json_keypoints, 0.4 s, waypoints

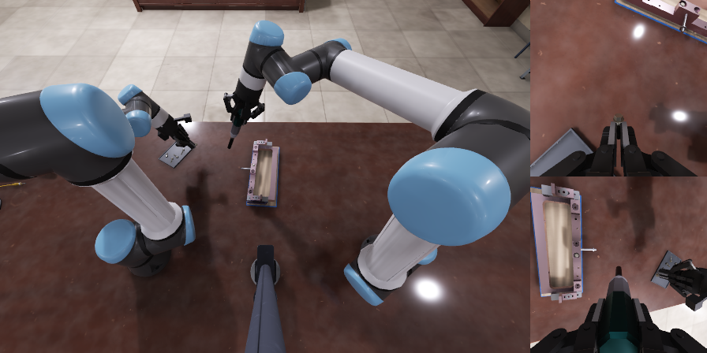R 450 91 296, -1 33 -94, 1 94 33, 29. L 495 324 95, -3 -47 -88, -95 -26 17, 4. Camera -94 0 847, 50 0 -87, 1 -100 0
{"right": {"points": [450.6, 51.1, 409.0, 449.5, 67.5, 287.7, 450.0, 113.7, 303.8]}, "left": {"points": [498.9, 380.3, 200.6, 483.7, 321.1, 96.6, 506.2, 327.2, 92.6]}}

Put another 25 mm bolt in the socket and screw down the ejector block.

{"right": {"points": [462.1, 57.7, 408.1, 461.5, 97.4, 293.2, 461.5, 131.9, 311.8]}, "left": {"points": [466.0, 341.2, 204.3, 454.4, 251.0, 125.4, 474.3, 251.6, 124.4]}}
